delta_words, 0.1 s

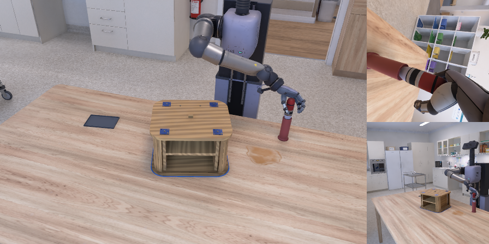R 467 744 1192, 15 68 -71, 98 0 21, 39, tips 12 14 104, 18 66 105, 3 66 105, -10 67 102. Base. Camera 912, 0 56 83, 100 -1 0

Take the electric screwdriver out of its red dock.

R right 0 close 8t500504500i500495500m500495500r500495500
